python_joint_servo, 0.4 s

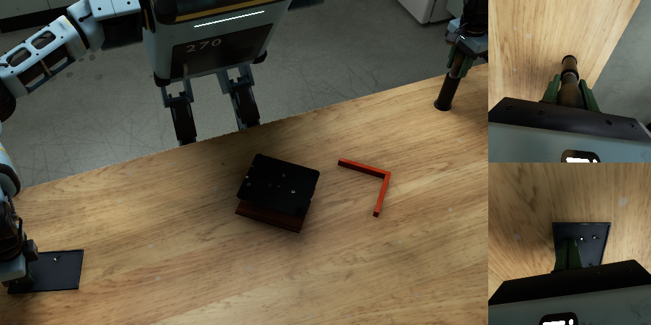R joints 91 71 -67 74 -97 82 95, 498 -581 15, 0 -1 -100, -100 5 0, 2. L joints 96 102 -67 110 -86 87 -76, 345 568 134, 0 0 -100, -100 -9 0, 35. Torso joints 356. Camera 1156 -321 1022, -61 22 -77, 35 94 -1
right.servo_j([1.583, 1.246, -1.171, 1.299, -1.700, 1.428, 1.656])
right.gripper.move(0.002)
left.servo_j([1.669, 1.787, -1.165, 1.919, -1.495, 1.522, -1.335])
left.gripper.move(0.035)
torso.move(0.356)

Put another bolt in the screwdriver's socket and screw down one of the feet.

right.servo_j([1.593, 1.253, -1.165, 1.308, -1.699, 1.446, 1.658])
right.gripper.move(0.000)
left.servo_j([1.676, 1.789, -1.143, 1.919, -1.487, 1.548, -1.335])
left.gripper.move(0.000)
